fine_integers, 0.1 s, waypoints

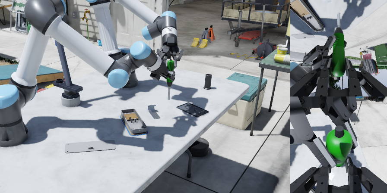R 514 158 226, 7 78 -63, 100 -9 1, 31. L 511 177 287, 44 -62 -65, 82 58 0, 32. Camera 1243 -1134 758, -51 76 -40, 83 56 2
51423,15774,22588,-17738,-16257,-8575,3150,51073,17702,28671,10698,20627,-4980,3168

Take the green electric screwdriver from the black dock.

51452,15770,22571,-17747,-16234,-8553,2169,51050,17772,28705,10638,20677,-4953,4786
